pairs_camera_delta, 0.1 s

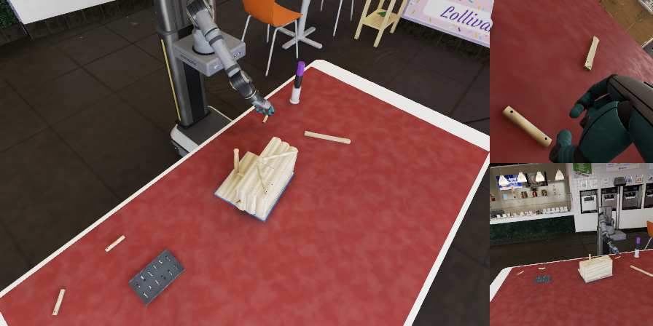R 89 -222 1310, 5 49 87, 93 30 -22, 10, tips 15 24 90, 15 56 91, 5 37 62. Base. Camera 946, 1 -61 -79

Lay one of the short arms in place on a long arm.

position x=+8 y=+2 z=+32 rotation rx=+0.0 ry=-0.1 rz=+0.3 grip=+1 thumb thumb_x=+0 thumb_y=+0 thumb_z=+0 index index_x=+0 index_y=+0 index_z=+0 middle middle_x=+0 middle_y=+0 middle_z=+0 | base forward=+0 left=+0 turn_left=+0.0
